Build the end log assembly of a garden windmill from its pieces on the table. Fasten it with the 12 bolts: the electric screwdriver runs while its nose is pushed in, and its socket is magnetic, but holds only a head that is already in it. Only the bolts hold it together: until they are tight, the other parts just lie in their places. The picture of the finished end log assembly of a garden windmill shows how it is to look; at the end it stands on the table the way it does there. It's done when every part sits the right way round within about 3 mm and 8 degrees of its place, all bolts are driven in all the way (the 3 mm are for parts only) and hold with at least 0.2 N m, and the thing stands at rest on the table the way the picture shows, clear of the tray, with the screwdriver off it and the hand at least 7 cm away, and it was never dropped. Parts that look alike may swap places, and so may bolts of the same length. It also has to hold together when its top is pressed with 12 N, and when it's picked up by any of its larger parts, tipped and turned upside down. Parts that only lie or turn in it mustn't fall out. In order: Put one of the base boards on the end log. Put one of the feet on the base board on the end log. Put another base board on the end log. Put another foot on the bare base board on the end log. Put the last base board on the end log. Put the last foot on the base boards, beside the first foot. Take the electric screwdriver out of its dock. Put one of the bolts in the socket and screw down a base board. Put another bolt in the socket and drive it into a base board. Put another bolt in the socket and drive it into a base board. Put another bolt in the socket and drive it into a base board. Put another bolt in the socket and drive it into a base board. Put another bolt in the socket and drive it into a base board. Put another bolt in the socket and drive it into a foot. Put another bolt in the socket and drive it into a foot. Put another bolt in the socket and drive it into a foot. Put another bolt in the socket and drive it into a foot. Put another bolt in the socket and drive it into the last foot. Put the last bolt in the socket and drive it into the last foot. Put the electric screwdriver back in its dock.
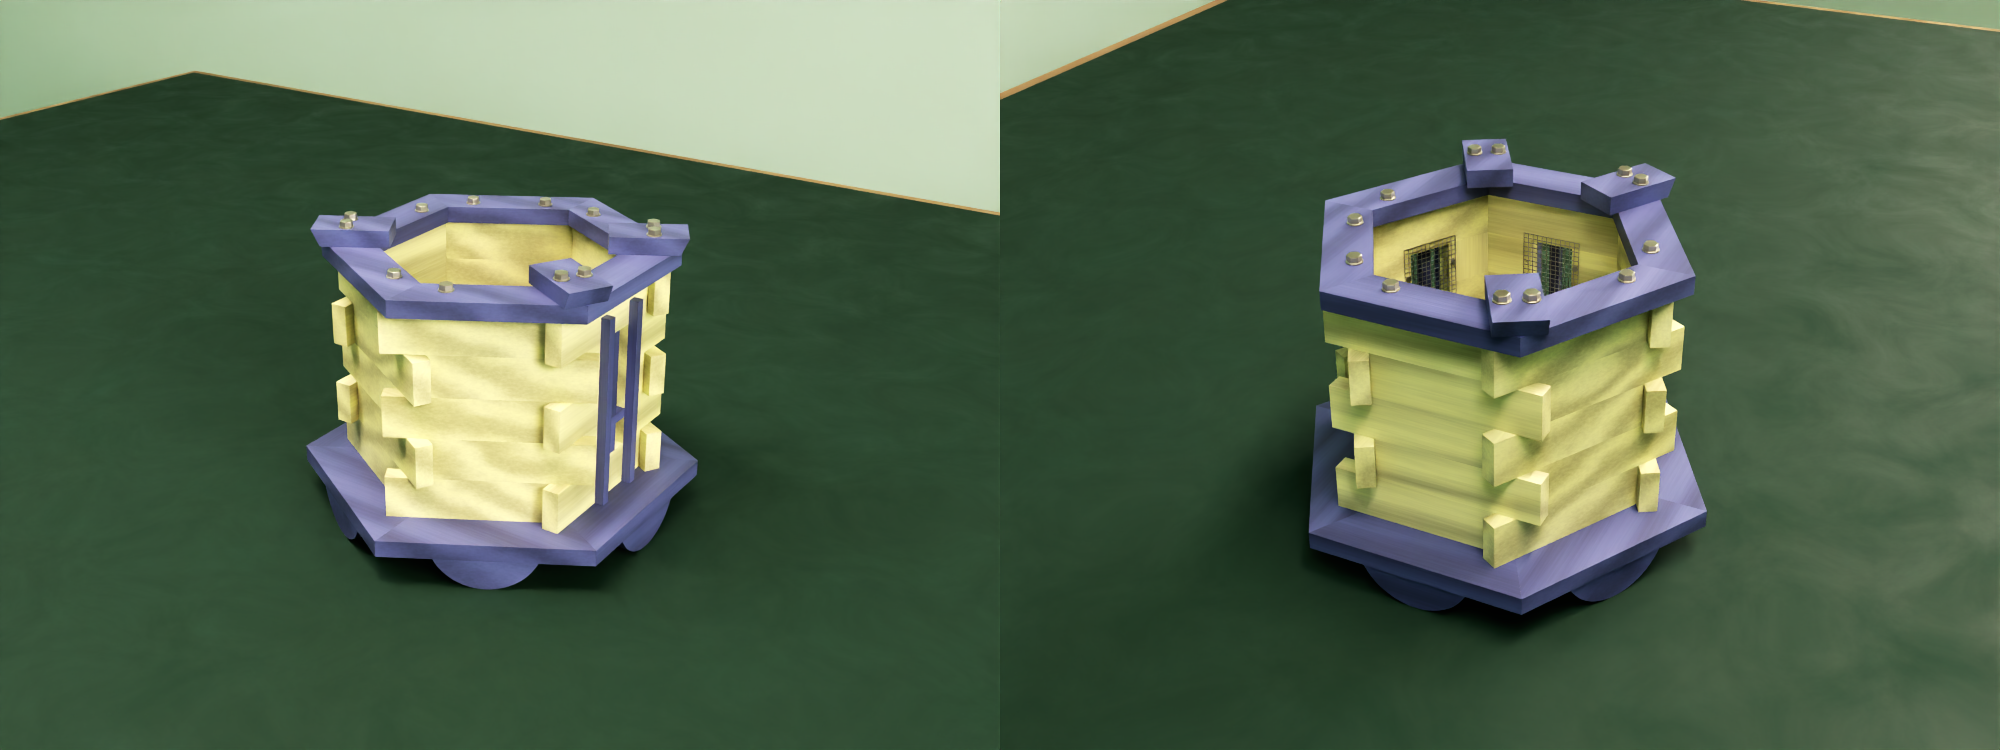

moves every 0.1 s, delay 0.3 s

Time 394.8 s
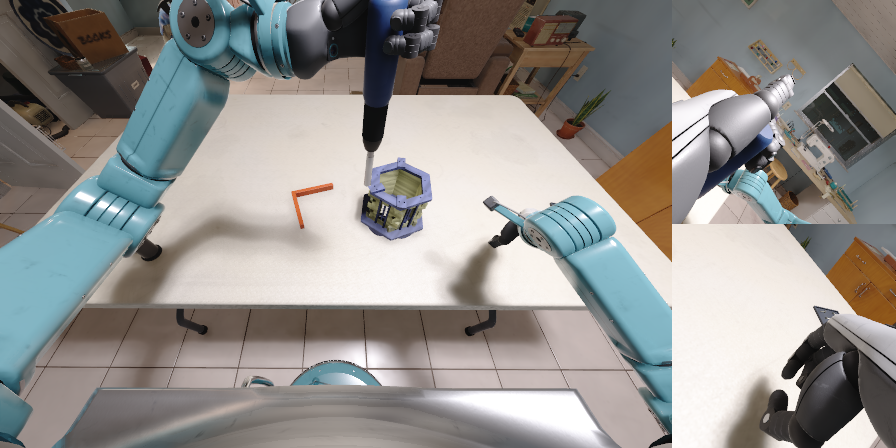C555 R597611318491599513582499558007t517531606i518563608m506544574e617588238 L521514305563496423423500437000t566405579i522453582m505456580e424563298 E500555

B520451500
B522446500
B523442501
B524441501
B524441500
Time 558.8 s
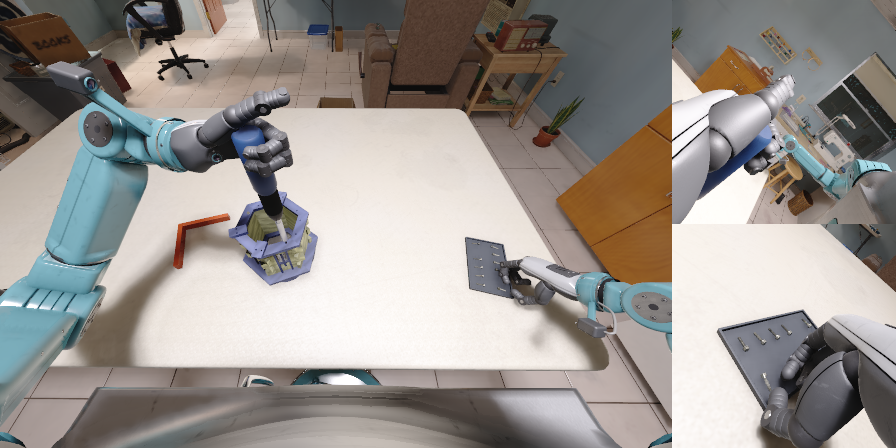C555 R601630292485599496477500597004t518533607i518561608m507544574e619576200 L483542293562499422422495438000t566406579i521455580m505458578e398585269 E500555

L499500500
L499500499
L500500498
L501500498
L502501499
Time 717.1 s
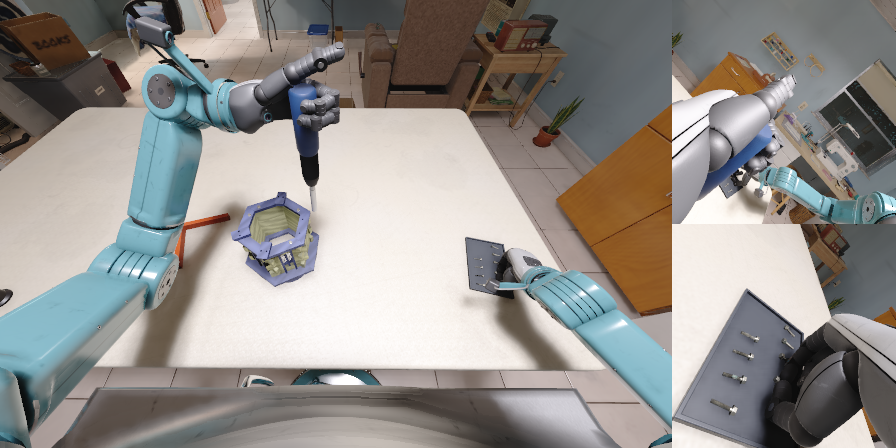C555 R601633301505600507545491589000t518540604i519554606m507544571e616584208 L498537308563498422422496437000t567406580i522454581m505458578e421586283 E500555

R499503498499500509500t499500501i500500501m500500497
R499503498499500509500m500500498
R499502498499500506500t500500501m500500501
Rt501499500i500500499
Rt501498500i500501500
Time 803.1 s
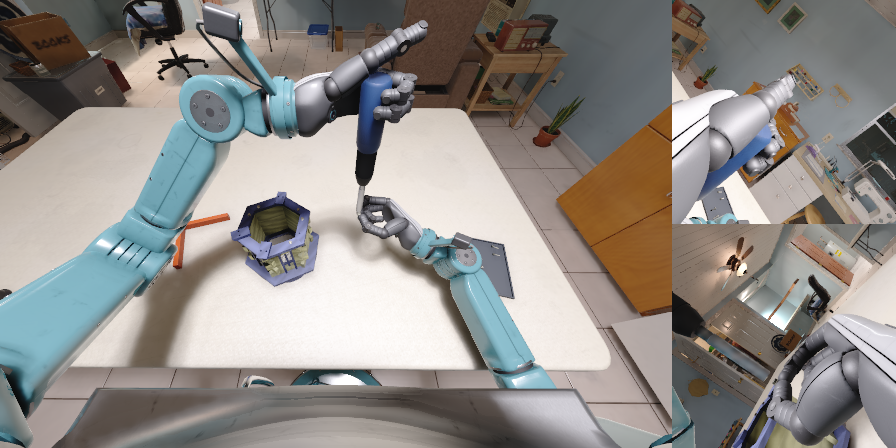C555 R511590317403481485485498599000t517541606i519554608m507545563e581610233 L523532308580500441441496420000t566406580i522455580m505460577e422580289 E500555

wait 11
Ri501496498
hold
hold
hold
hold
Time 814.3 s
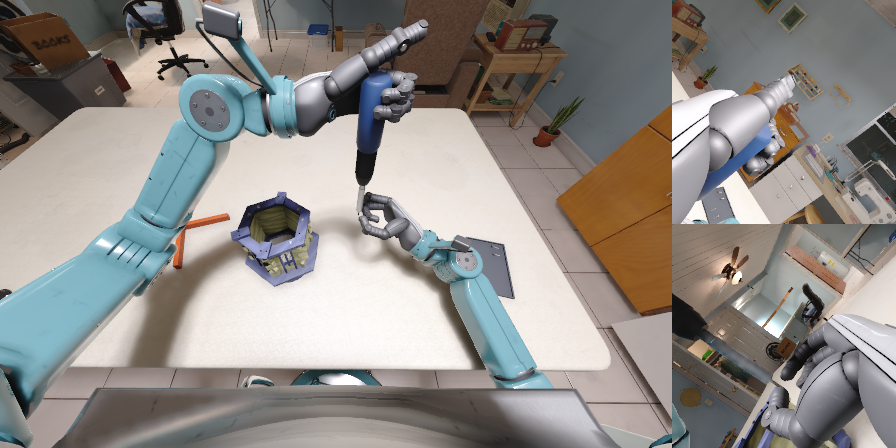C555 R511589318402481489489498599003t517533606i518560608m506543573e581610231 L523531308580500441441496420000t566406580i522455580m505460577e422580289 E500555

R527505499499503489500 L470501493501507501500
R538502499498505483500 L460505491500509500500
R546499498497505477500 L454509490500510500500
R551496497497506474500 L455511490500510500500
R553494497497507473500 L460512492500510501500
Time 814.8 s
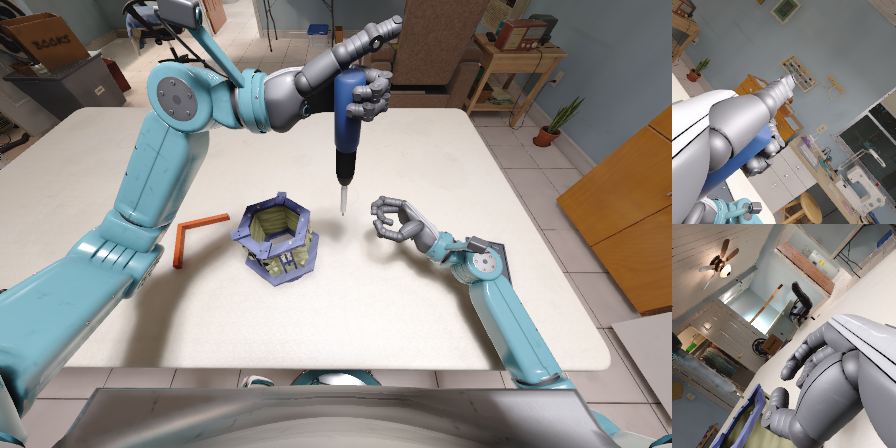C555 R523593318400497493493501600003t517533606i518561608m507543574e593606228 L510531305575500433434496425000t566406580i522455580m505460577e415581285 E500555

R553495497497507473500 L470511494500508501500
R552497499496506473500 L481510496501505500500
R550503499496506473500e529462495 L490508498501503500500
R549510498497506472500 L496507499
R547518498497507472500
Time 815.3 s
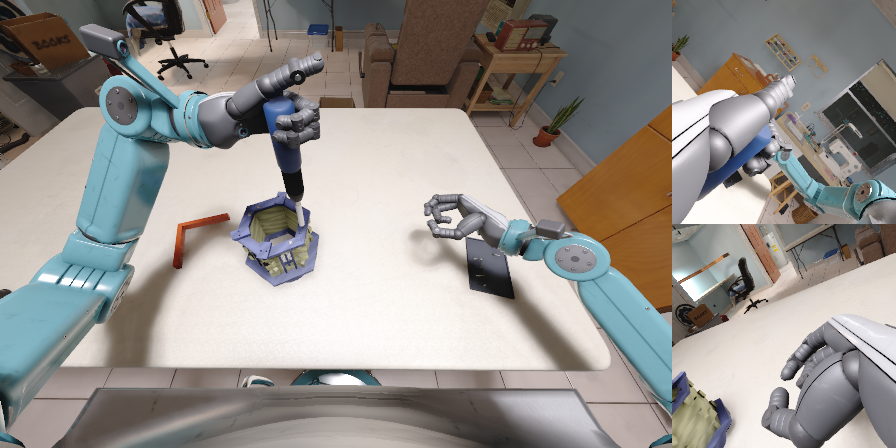C555 R548593317408540503506506600004t517533606i518560608m507543574e617588226 L492537300566499424425495435000t566406580i522455580m505460577e407583278 E500555

R545524499496507472500
R543528500496507472500
R541530500496507472500
R540532498496507472500
R540532498496507472500
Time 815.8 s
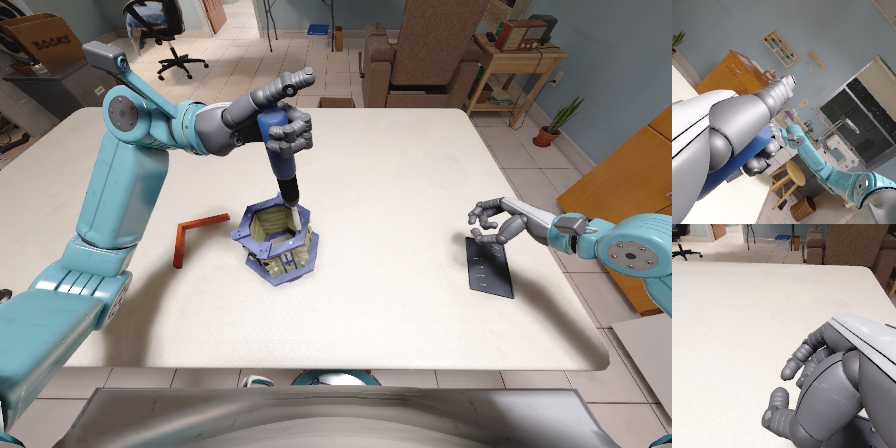C555 R577604317444583509523505597004t517533606i518561608m507543574e629571223 L491539300564499423423496436000t566406580i522455580m505460577e406585276 E500555

R538532497497506473500
R537531498497506474500
R531528498497506477500
R523524499498504482500 L500500500
R514519499498503489500
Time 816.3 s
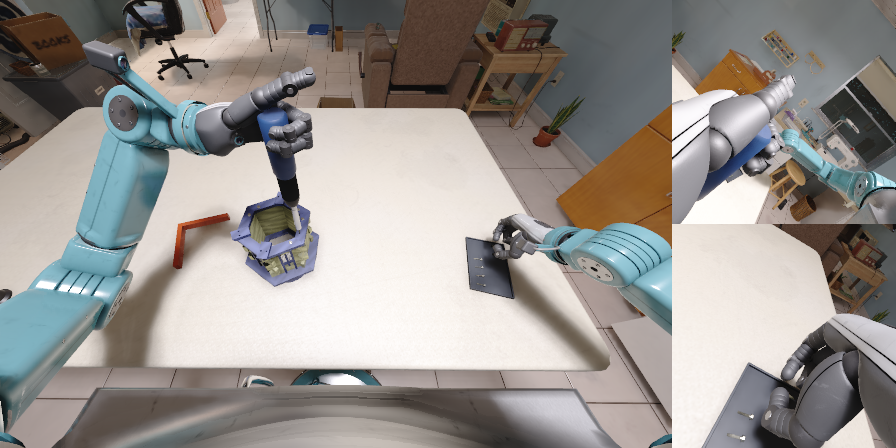C555 R599621316491599507535496594004t517533606i518561608m507543574e629571224 L491539300564499423423496436000t566406580i522455580m505460577e406585276 E500555

R507513498499501495500
R503507499500500498500
R501503499500500499500
hold
hold
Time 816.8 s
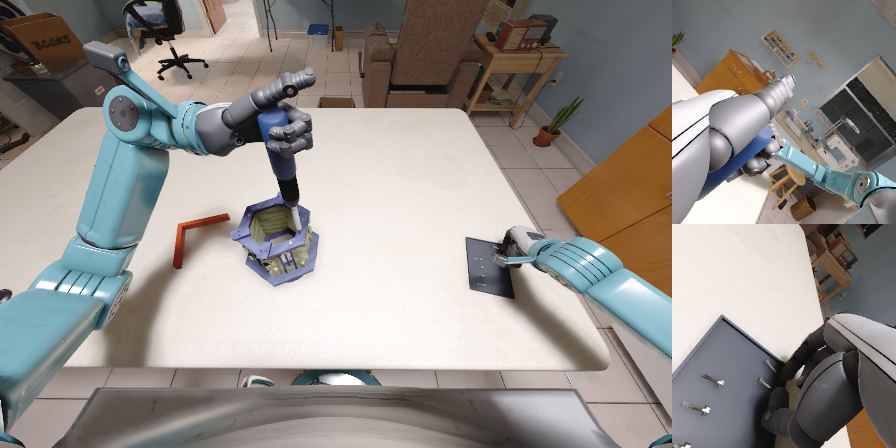C555 R607629315510599505538492592004t517533606i518561608m507543574e627575225 L491539300564499423423496436000t566406580i522455580m505460577e406585276 E500555

hold
hold
hold
hold
hold
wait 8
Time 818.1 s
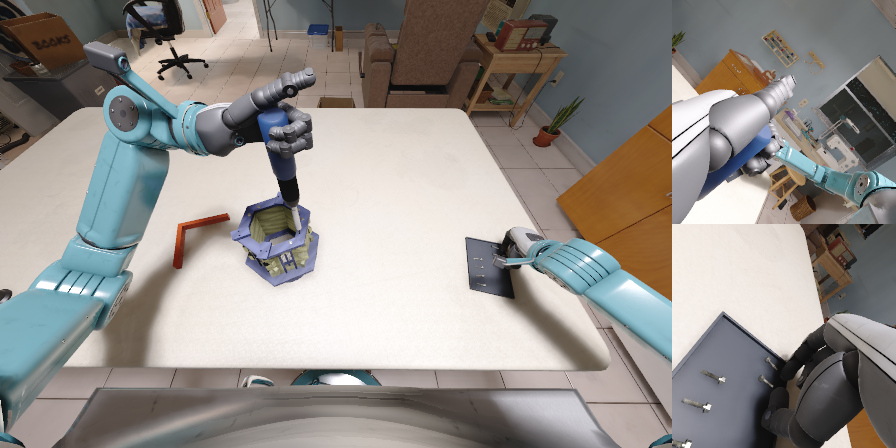C555 R607629316510599505538491592004t517533606i518561608m507543574e627576225 L491539300564499423423495436000t566406580i522455580m505460577e406585276 E500555

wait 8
L500500500
L499501501
L499502501
L499502501
L500503500
L500503500
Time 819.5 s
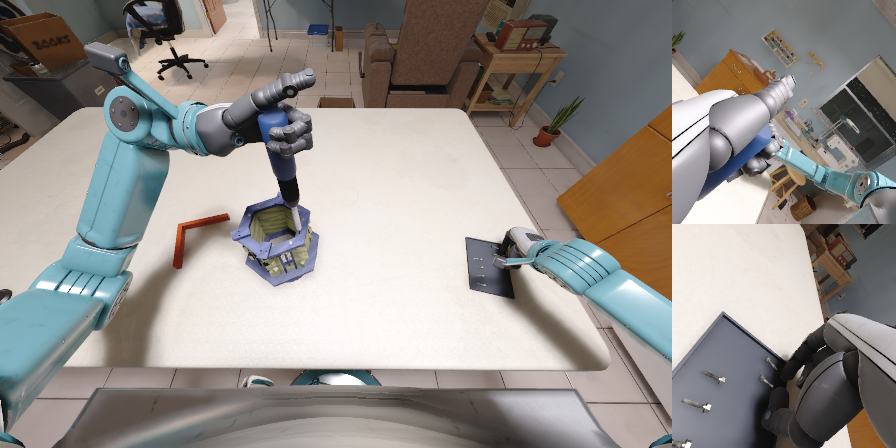C555 R607629316510599505538491592004t517533606i518561608m507543574e627576225 L490540300564499423423495436000t566406580i522455580m505460577e406585276 E500555

L500502500
L500502500
L500503499
L500503499
L500503499
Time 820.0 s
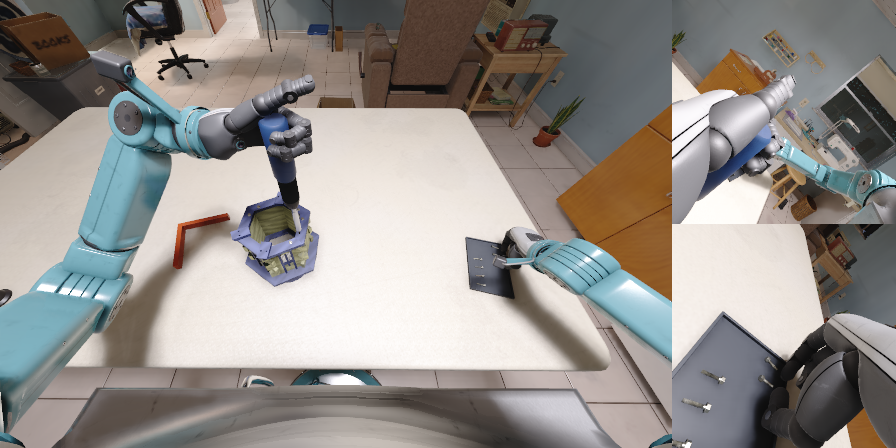C555 R607629316510599505538491592004t517533606i518561608m507543574e627576225 L490541301564499423423496436000t566406580i522455580m505460577e406586275 E500555

L500503500
hold
hold
hold
hold
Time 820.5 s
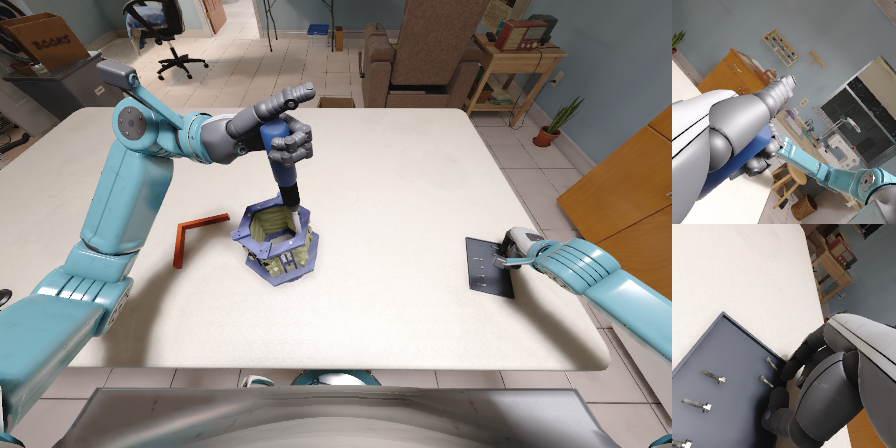C555 R607629315510599505538491592004t517533606i518561608m507543574e627576225 L490543300564499423423496436000t566406580i522455580m505460577e406587274 E500555

hold
hold
L500499500
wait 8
L500500499i500500496m500499497
L500503499i500501495m500500496
L500506500m500500495
L500508500i501501493m500499492
Li501501492
L500505501m500499492
L500506501
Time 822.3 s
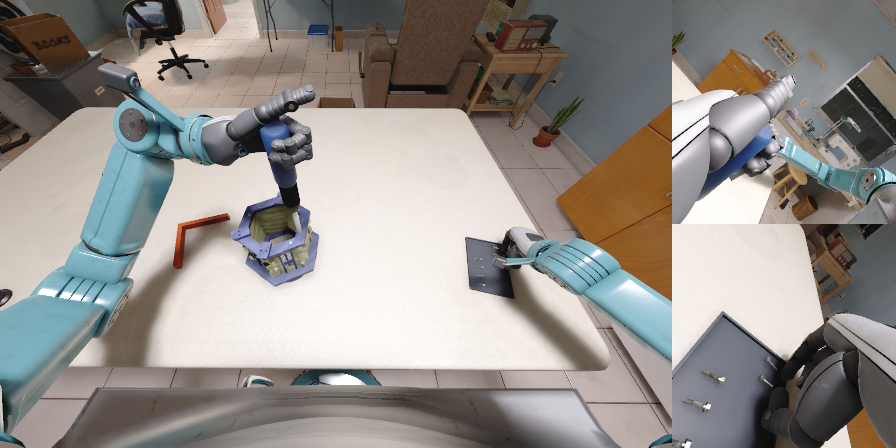C555 R607629316510599505538491592004t517533606i518561608m507543574e627576225 L490544300564500423423496436000t566406580i522455580m505460576e406587274 E500555

hold
L500506501m500499492
L500507501
hold
hold
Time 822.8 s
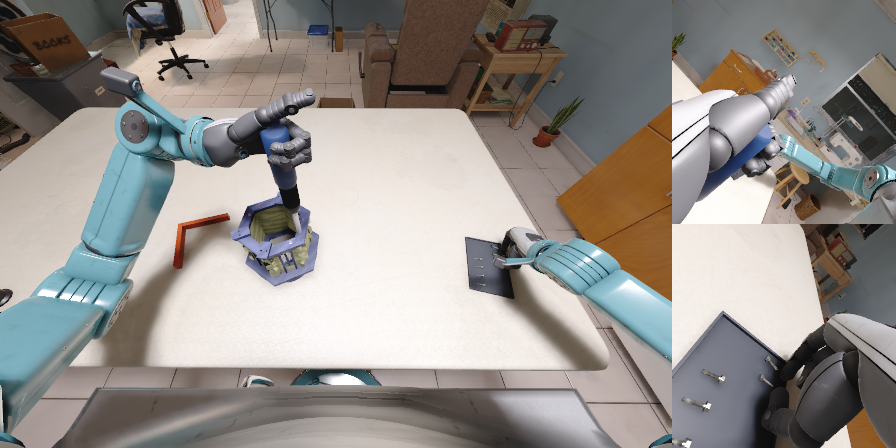C555 R607629316510599505538491592004t517533606i518561608m507543574e626576225 L490545300564501423423497436000t567406580i522456579m505461575e406587274 E500555

Li500500492
L500507502
hold
hold
hold
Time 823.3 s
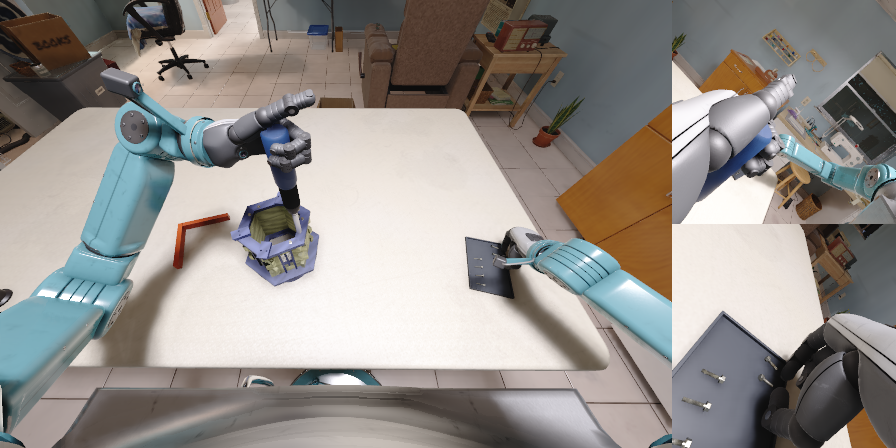C555 R607629316510599505538491592004t517533606i518561608m507543574e626576225 L490545300564502423423497436000t567406580i522457579m505461575e406587274 E500555

hold
hold
L500507501
hold
hold
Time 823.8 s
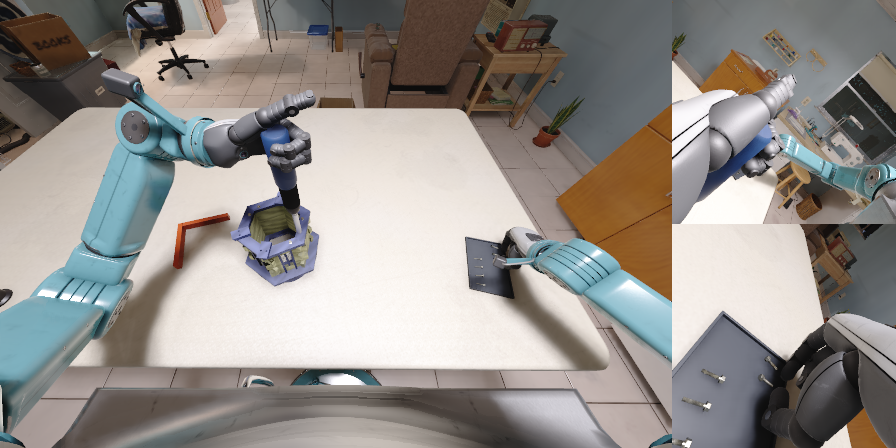C555 R607629316510599505538491592004t517533606i518561608m507543574e627576225 L490545300564502423423497436000t567406580i522457579m505461575e406587274 E500555

hold
hold
hold
L500507502
hold
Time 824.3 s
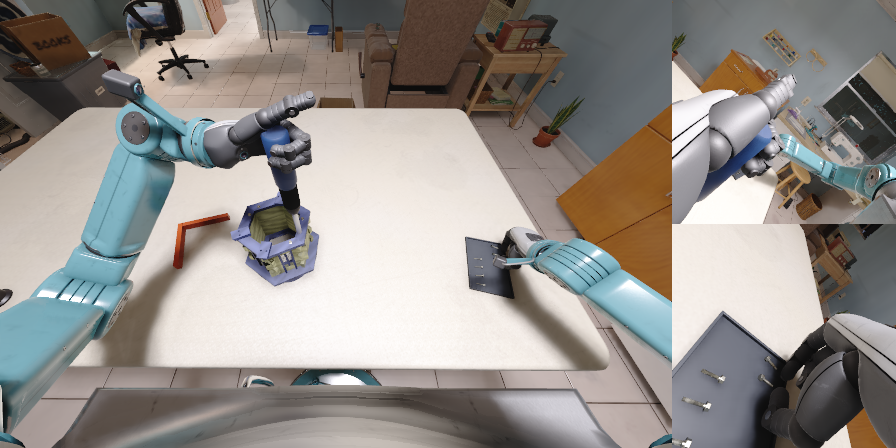C555 R607629316510599505538491592004t517533606i518561608m507543574e627576225 L490545300564502423423497436000t567406580i522457579m505461575e406587274 E500555

hold
L500507501
hold
hold
hold
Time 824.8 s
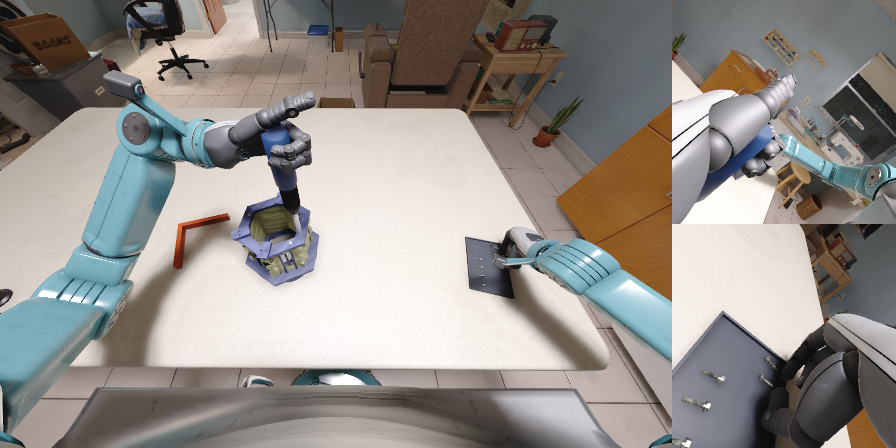C555 R607629316510599505538491592004t517533606i518561608m507543574e627576225 L490546300564502423423497436000t567406580i522457579m505461575e406587274 E500555

L500507502
hold
hold
hold
L500507501
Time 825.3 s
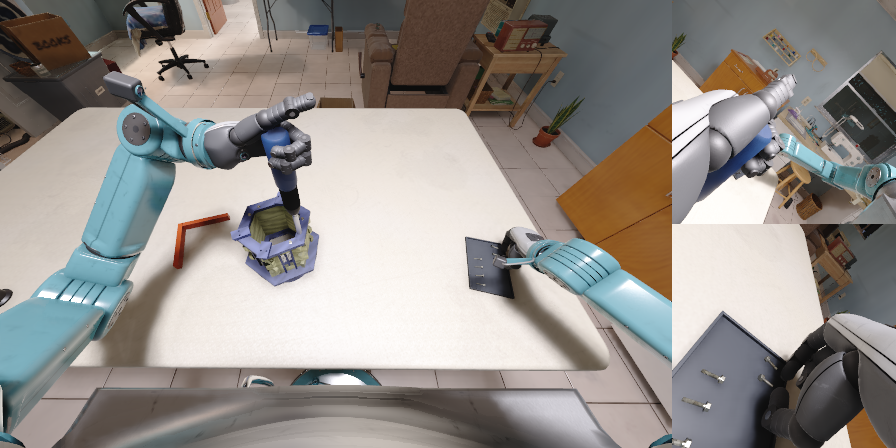C555 R607629316510599505538491592004t517533606i518561608m507543574e627576225 L490546300564502423423497436000t567406580i522457579m505461575e406587274 E500555

hold
hold
hold
L500507502
hold
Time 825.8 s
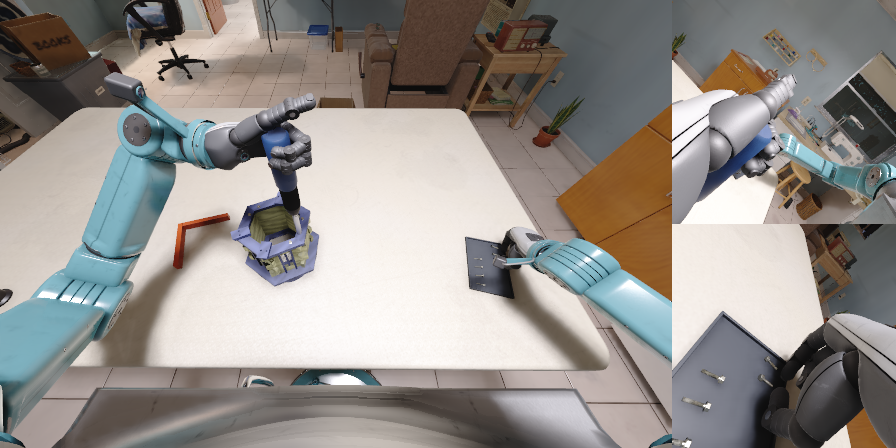C555 R607629316510599505538491592004t517533606i518561608m507543574e627576225 L490546300564502423423497436000t567406580i522457579m505461575e406588274 E500555

L500507501
Li500501492
Lm500499492
hold
L500508502
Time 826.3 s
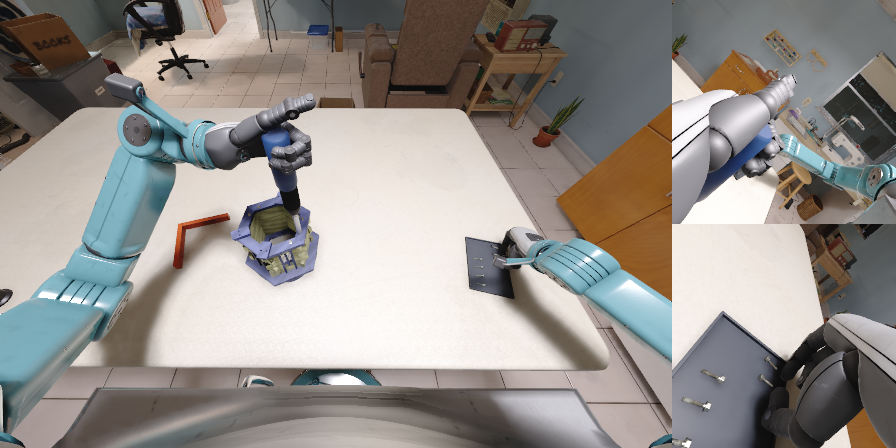C555 R607629316510599505538491592004t517533606i518561608m507543574e627576225 L490546300564502424424497436000t567406580i522457579m505461575e406588274 E500555

hold
L500507501
Lm500499492
hold
L500507502
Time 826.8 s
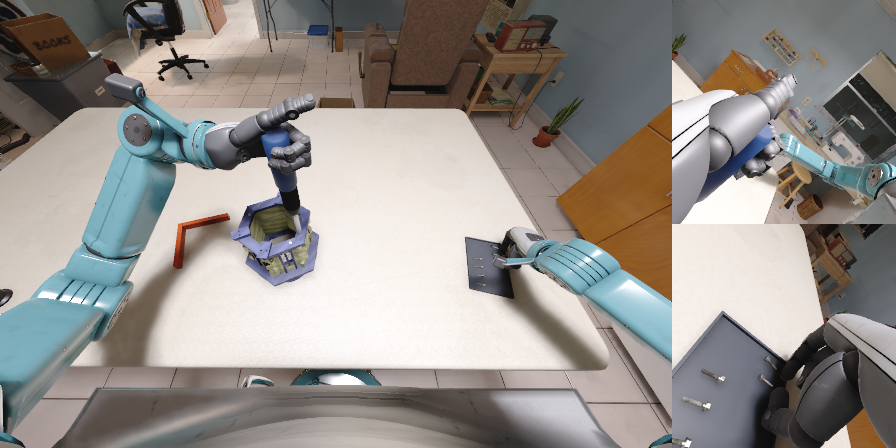C555 R607629316510599505538491592004t517533606i518561608m507543574e626576225 L490546300564502423423497436000t567406580i522457579m505462575e406588274 E500555

hold
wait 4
Le509510495
L500508501496500499500i500499493m500498494
L501508501i500495497m500494501
L501507500t497498500i501491502m500488506
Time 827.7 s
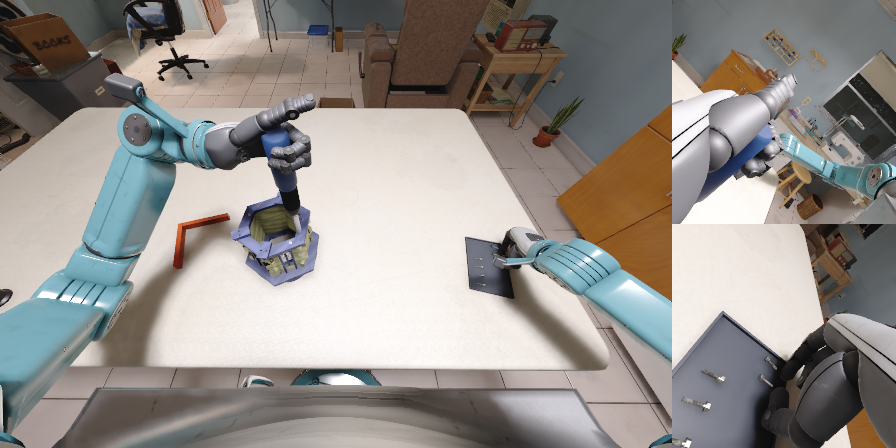C555 R607629316510599505538491592004t517533606i518561608m507543574e627576225 L490546300564502423423497436000t567406580i522457578m505462575e407588274 E500555

Li501489503m500486508
L501507500t496498500i501491500m500487505
Li500493497m500489502
Lt498499500i500500499m500499499
Li500501498m500500498
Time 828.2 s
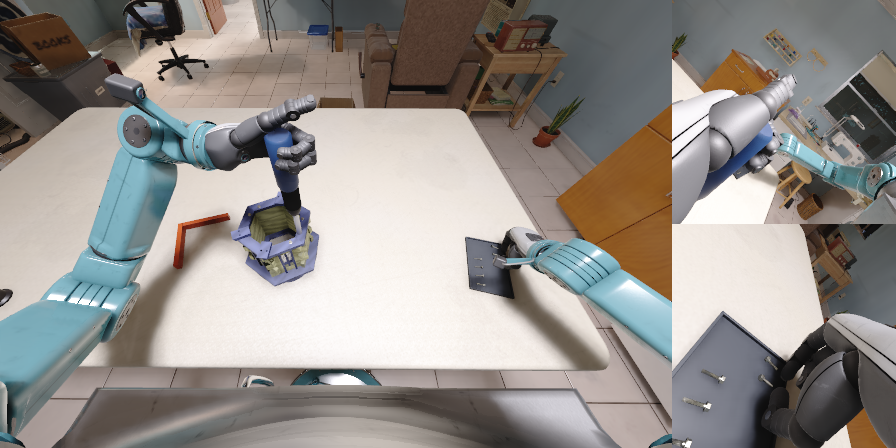C555 R607629316510599505538491592004t517533606i518561608m507543574e627576225 L490546300564502424424497436000t567406580i522448584m505452583e408589273 E500555

L501507501i500502497m500501497
Li500502495m500501495
Li500503495m500502495
Lm500502495
L500507501i500503495m500502494
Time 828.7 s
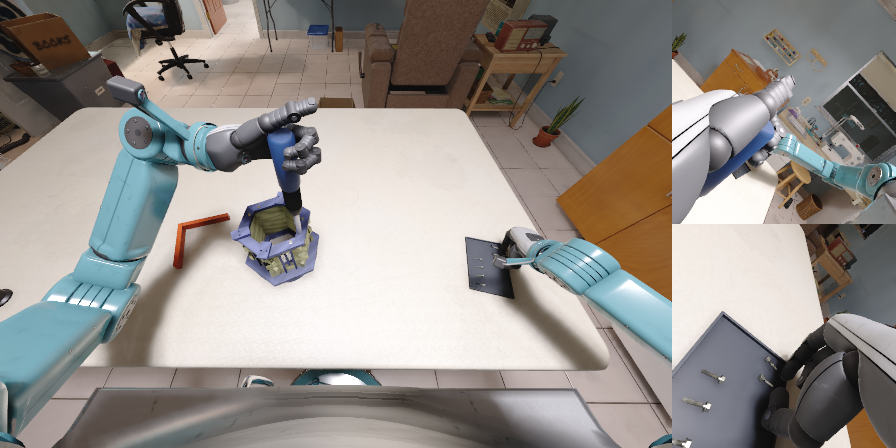C555 R607629316510599505538491592004t517533606i518561608m507543574e627576225 L491547300564502423424497436000t566406580i523445585m505449584e408589273 E500555

Li500502495m500502494
Li500502495
Li500502495m500502494
hold
Li500502495
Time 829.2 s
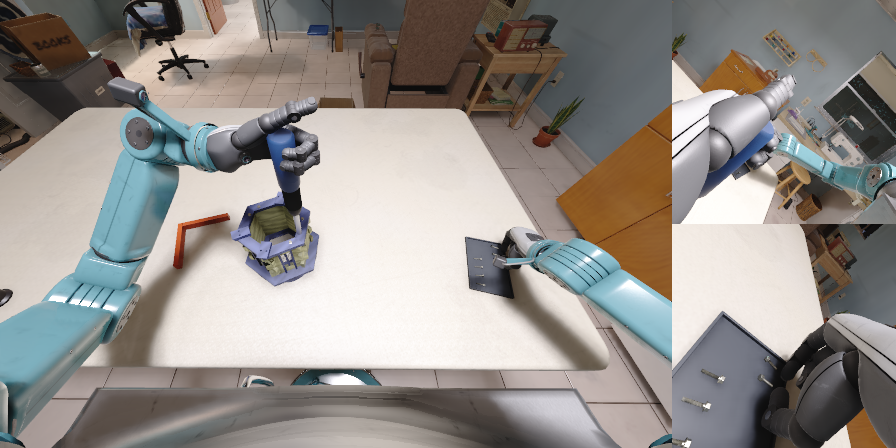C555 R607629316510599505538491592004t517533606i518561608m507543574e626576225 L491547300564502423424497436000t567406580i522448583m505452582e408590273 E500555

Lm500501494
Li500502495
Lm500501494
hold
L500506502i500502495m500501494
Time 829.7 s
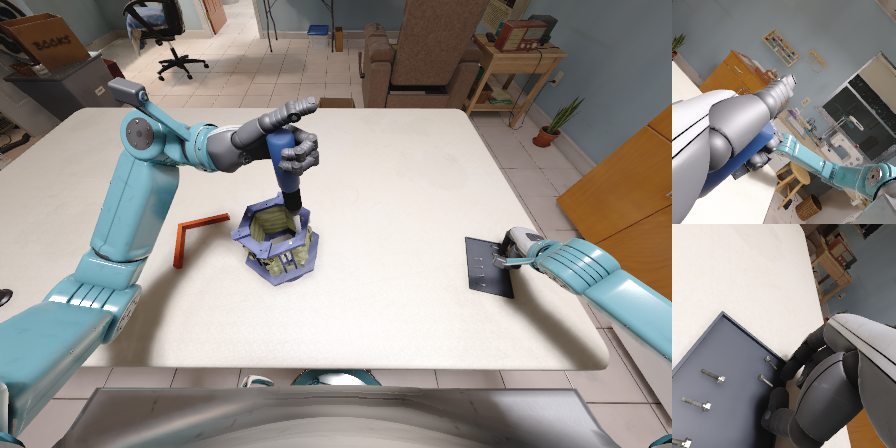C555 R607629316510599505538491592004t517533606i518561608m507543574e626576225 L491547300564501423423497436000t567406580i522449583m505453581e408590273 E500555

L500503502
L503500501497501502500
L512499500497500507500m500501494
L522502500498500512500i500502495
L529506500499500516500
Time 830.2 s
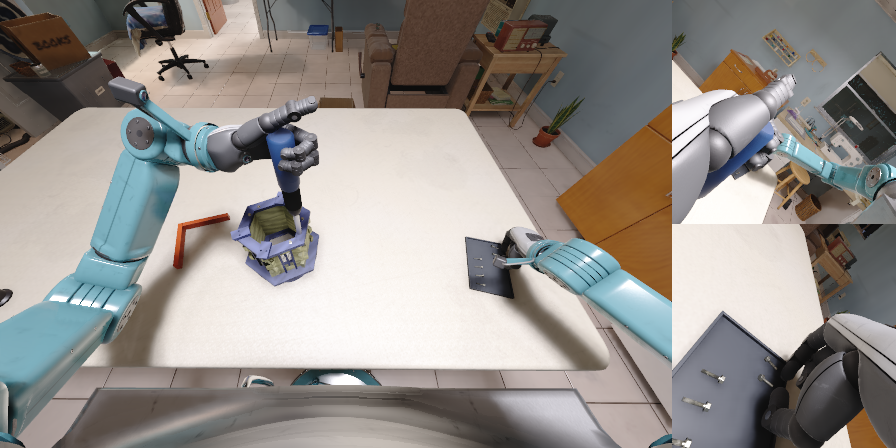C555 R607629316510599505538491592004t517533606i518561608m507543574e626576225 L491546300564501423423497436000t567406580i522449583m505454581e408590273 E500555

L532509500499500518500
L532512500500499519500m500501494
L528512500500499517500
L517508500500499511500
L507501500
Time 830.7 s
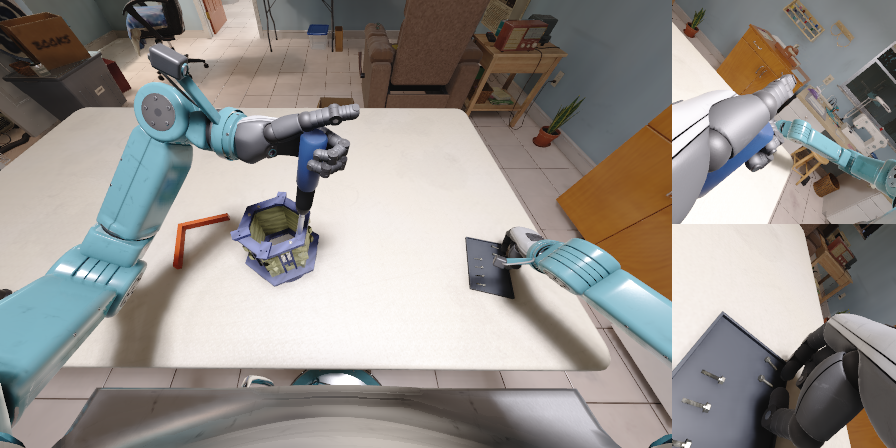C555 R607629316510599505538491592004t517533606i518561608m507543574e627576225 L504549300561515423426477437000t567406580i522450583m505455580e413580285 E500555

L501494500
L497488500500500497500
L492484501500500491500
L488482501501500486500
L487481501501500483500
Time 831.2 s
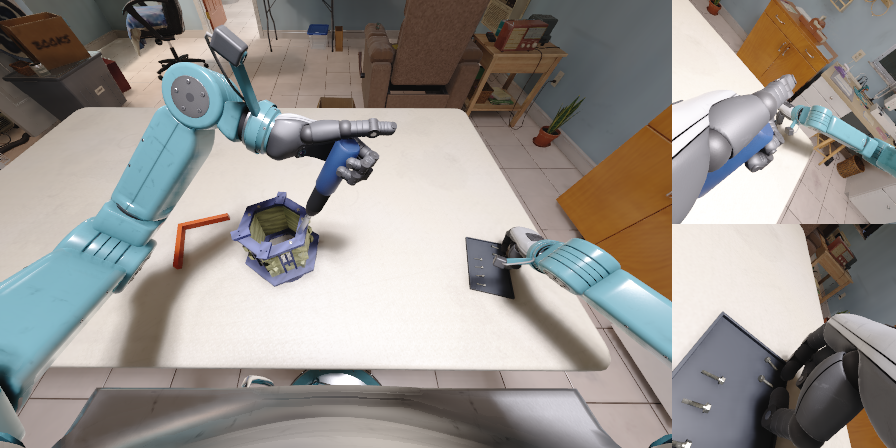C555 R607629316510599505538491592004t517533606i518561608m507543574e627576225 L510551300560523423430467436000t567406580i522450583m505455580e415576289 E500555

L487481500500500483500
L488483500499500485500
L491486500500501489500
L495491500
hold
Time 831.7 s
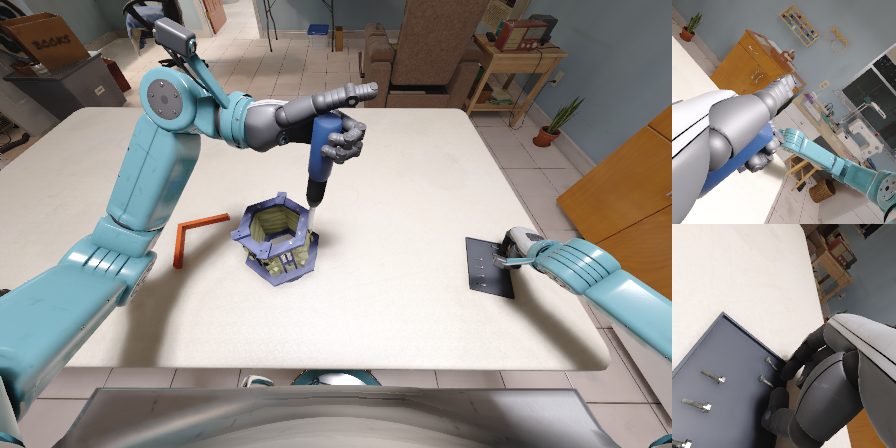C555 R608629316510599505538491592004t517533606i518561608m507543574e627576225 L504540300564506423424487436000t567406580i522450582m505455579e414584283 E500555

Lm500501495
hold
hold
Lm500501494
hold
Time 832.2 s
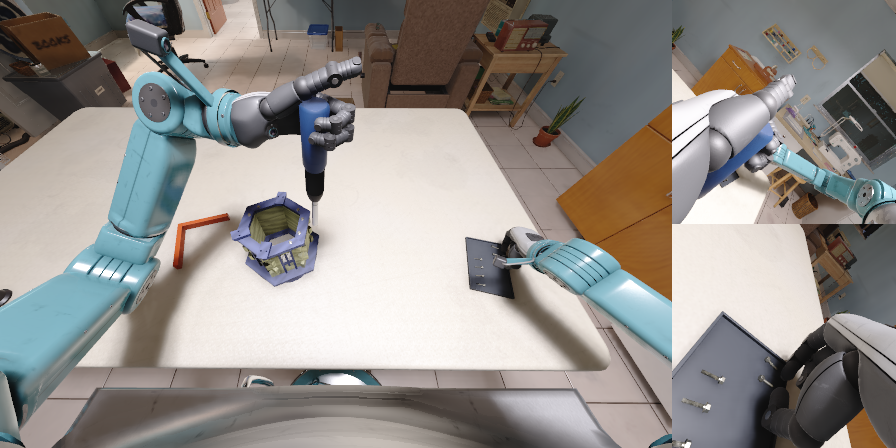C555 R607629316510599505538491592004t517533606i518561608m507543574e627576225 L502537300563501423423493437000t567406580i522450582m505456579e415584282 E500555

Li500501495
hold
hold
Li500501495
hold
hold
